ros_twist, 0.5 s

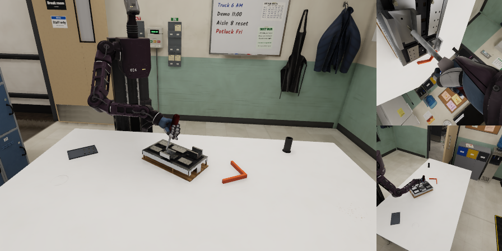R 598 34 190, 97 10 -23, -18 90 -39, 0, tips 31 55 86, 17 29 61, 5 28 61, -7 24 58, -18 23 57. Base. Camera 1461 -366 671, -81 43 -41, 46 89 2

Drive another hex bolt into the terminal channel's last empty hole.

twist: {linear: {x: -0.001, y: -0.002, z: -0.006}, angular: {x: 0.00, y: 0.00, z: 0.00}}
gripper: {position: 0.000}
thumb: {thumb_x: 0.000, thumb_y: 0.000, thumb_z: 0.000}
index: {index_x: 0.000, index_y: 0.000, index_z: 0.000}
middle: {middle_x: 0.000, middle_y: 0.000, middle_z: 0.000}
ring: {ring_x: 0.000, ring_y: 0.000, ring_z: 0.000}
little: {little_x: 0.002, little_y: 0.000, little_z: 0.000}
cmd_vel: {linear: {x: 0.000, y: 0.000}, angular: {z: 0.000}}
